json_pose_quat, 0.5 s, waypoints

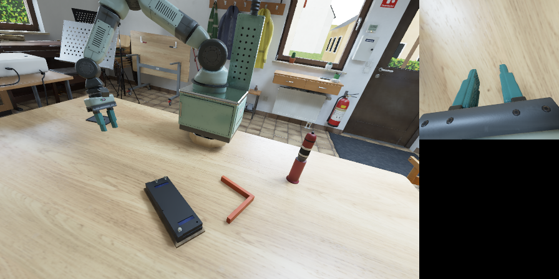R 277 -343 76, 8 34 -94, 98 -21 0, 36. Camera 804 249 458, -84 -25 -49, -35 93 12
{"arm": {"position": [0.277, -0.343, 0.076], "rotation": [0.110, -0.767, -0.617, -0.138], "gripper": 0.036}}

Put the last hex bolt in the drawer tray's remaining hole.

{"arm": {"position": [0.160, -0.499, 0.051], "rotation": [0.178, -0.787, -0.529, -0.264]}}
